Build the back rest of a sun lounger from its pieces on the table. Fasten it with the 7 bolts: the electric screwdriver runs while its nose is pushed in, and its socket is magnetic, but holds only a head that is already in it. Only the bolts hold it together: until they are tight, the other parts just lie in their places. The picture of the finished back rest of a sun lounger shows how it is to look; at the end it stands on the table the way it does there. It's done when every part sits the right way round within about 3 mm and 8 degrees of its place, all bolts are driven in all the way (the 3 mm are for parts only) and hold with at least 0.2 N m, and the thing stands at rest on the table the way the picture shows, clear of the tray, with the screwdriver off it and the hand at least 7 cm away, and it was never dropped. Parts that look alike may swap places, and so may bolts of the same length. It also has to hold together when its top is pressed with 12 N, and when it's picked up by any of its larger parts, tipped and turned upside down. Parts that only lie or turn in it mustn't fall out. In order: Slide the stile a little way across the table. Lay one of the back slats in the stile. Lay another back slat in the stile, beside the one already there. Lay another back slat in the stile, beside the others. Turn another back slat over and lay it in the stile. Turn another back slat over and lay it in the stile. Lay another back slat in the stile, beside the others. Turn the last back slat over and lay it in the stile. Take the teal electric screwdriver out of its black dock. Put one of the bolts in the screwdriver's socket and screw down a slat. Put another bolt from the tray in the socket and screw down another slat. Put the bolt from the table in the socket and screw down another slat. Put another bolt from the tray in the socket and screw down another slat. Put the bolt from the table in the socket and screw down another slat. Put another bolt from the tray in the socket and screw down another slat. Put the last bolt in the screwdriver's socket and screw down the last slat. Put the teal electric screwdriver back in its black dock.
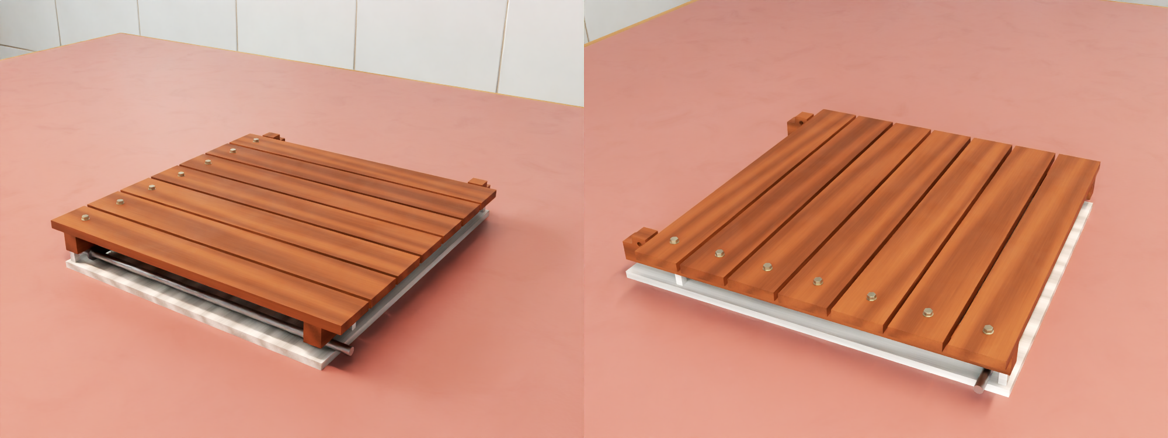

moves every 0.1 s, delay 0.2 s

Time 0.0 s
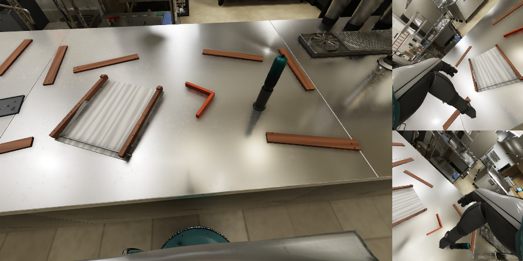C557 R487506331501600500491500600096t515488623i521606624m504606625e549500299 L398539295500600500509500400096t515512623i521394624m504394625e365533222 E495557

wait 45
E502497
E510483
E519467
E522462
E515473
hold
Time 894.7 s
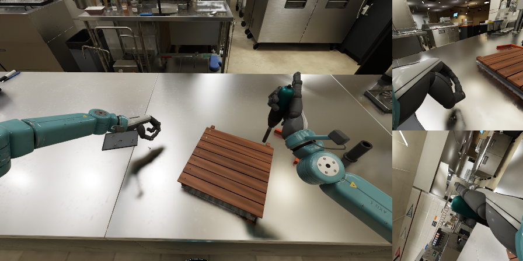C548 R545562340422461548551505586000t566597578i520530582m505525567e616590244 L460633360555581482455510411000t518462603i520450604m506457571e402561291 E500548

L483511497505507517500m500500502
L485510498505506515500
L488508498505505514500
L491506498503504510500
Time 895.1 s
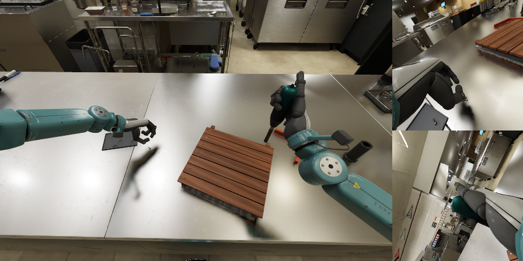C548 R546561340422460549551504586000t566597578i520530582m505525567e616590244 L452638359531594485445505416000t518464606i518442608m506457573e402555292 E500548

L494504499502502506500
L497502500501501503500
hold
L500500499
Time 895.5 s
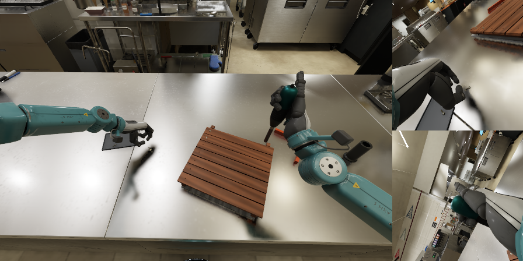C548 R546561340422460549551504586000t566597578i520530582m505525567e616590244 L447641358517598489440501420000t517465606i518442608m506457574e403551294 E500548

hold
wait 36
L501502499500501501500
L502505498500502501500
L503510498500504500500
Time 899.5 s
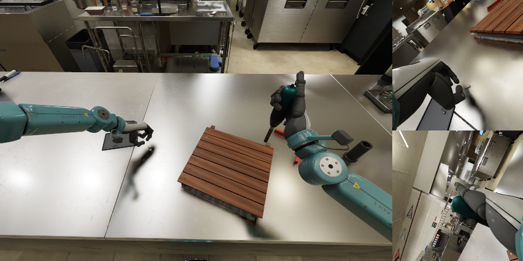C548 R546561340422460549551504586000t566597578i520530582m505525567e616590244 L447642358515598489440500420000t517465606i518442608m506457574e403551294 E500548

L504514497500506500500
L504514497501505501500
L503511498501503501500
L501508500
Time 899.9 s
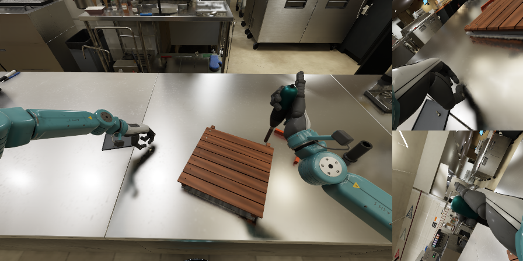C548 R546561340422460549551504586000t566597578i520530582m505525567e616590244 L448645357514598488435500424000t517465606i518442608m506457574e404554294 E500548

L500505500
L500503500
hold
hold
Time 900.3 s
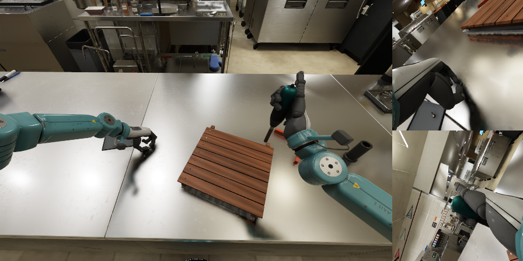C548 R546561340422460549551504586000t566597578i520530582m505525567e616590243 L449649357512599488433500425000t517465606i518442608m506457574e406558294 E500548

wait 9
L500502500
hold
L500502499
hold
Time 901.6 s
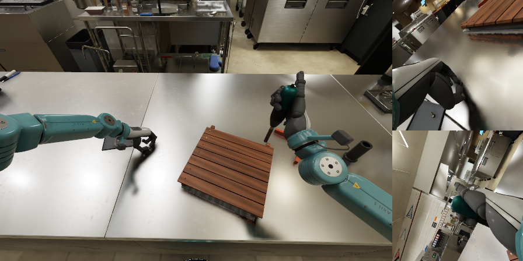C548 R546561340422460549551504586000t566597578i520530582m505525567e616590244 L449650357512599489433500425000t517465606i518442608m506457574e406558294 E500548

L500502499
hold
L500503499
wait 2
Lt500500501
Lt500498501i500502500
Lt500498499i500502499
Lt501495498i501505498m500500497
L500502499t501493496i501507496
Lm500500497
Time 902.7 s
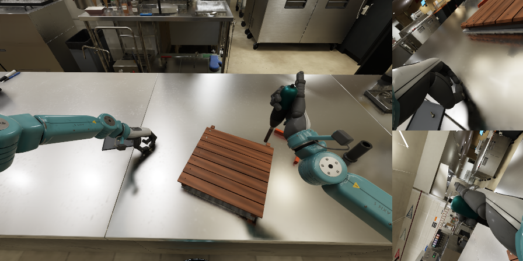C548 R546561340422460549551504586000t566597578i520530582m505525567e616590244 L449650357513599489434500425000t518463606i518443607m506457574e406559294 E500548

Li501504498m500500497
L500501500m500500497
L500502500t501495498i501505498m500500497
Lm500500497
